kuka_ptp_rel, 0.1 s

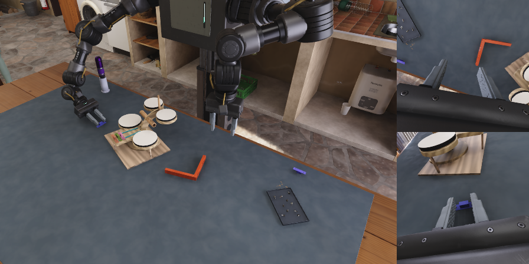R joints 55 43 -110 56 -5 60 -141, 502 -283 21, 0 90 -43, 100 0 0, 30. L joints 109 54 -118 112 -74 6 -21, 470 388 255, 0 0 -100, 23 -97 0, 60. Torso joints 806. Camera 1116 747 823, -64 -45 -62, -58 81 0

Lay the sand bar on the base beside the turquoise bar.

R: PTP_REL {A1 2.91, A2 1.09, A3 -2.08, A4 4.06, A5 -2.03, A6 -4.58, A7 -0.01}
